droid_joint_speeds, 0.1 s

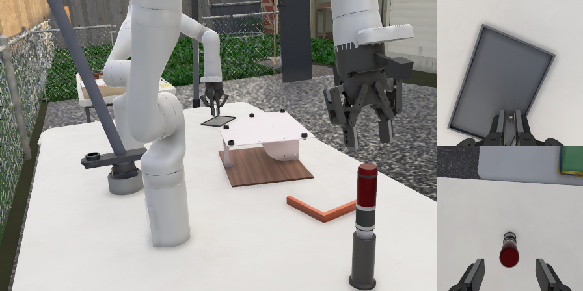R joints -57 12 -20 100 16 61 -56, 351 -638 286, 2 -22 -97, -100 -6 0, 60. L joints -64 57 -57 99 56 57 102, 464 577 44, 0 0 -100, -89 45 0, 10. Camera -79 -1207 510, 28 91 -32, 95 -31 -6

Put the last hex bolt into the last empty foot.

[0.00, 0.00, 0.00, 0.00, 0.00, 0.00, 0.00, 0.29, 0.02, 0.05, 0.06, 0.02, 0.06, -0.07, -0.02, 0.88]
